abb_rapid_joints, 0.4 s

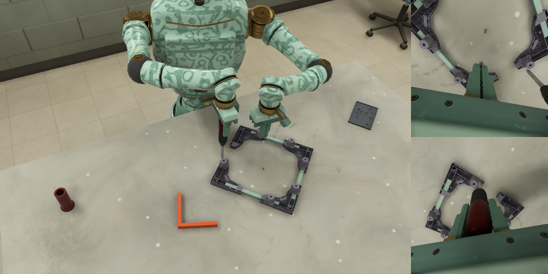R joints 108 -1 -85 69 133 -118 4, 535 55 204, 0 2 -100, -96 -28 0, 32. L joints 86 40 -64 103 131 -136 -56, 519 204 151, 0 0 -100, 26 -97 0, 2. Torso joints 227. Base. Camera 1340 -66 1086, -66 5 -75, 7 100 0
T_ROB_R: MoveAbsJ [108.4,-1.0,-84.6,68.8,133.4,-118.3,3.9], vmax, fine, tool0;
T_ROB_R: g_MoveTo 31.6;
T_ROB_L: MoveAbsJ [85.7,40.5,-64.0,103.1,130.9,-136.0,-56.0], vmax, fine, tool0;
T_ROB_L: g_MoveTo 1.6;
Set_torso [227.3];
Set_base [0.0,0.0,0.0];

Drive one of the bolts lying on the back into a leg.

T_ROB_R: MoveAbsJ [107.3,-0.9,-84.7,69.1,132.1,-117.6,3.5], vmax, fine, tool0;
T_ROB_R: g_MoveTo 0.0;
T_ROB_L: g_MoveTo 0.5;
